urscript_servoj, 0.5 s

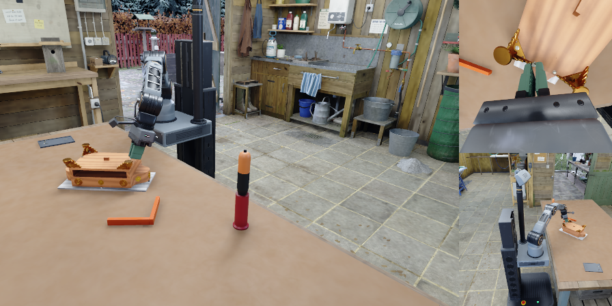R joints -55 52 61 -22 59 74, 470 473 115, 36 -6 -93, -16 -99 1, 6. Torso joints 423. Base. Camera 930 1417 549, -65 -66 -39, -72 69 3
servoj([-0.9560, 0.9099, 1.0712, -0.3888, 1.0235, 1.2959])
rq_move(239)
set_torso([0.423])
set_base([0.000, 0.000, 0.0000])

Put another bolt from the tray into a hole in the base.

servoj([-0.9591, 0.9114, 1.0831, -0.3922, 1.0127, 1.3059])
rq_move(254)
set_base([0.000, 0.000, -0.0005])
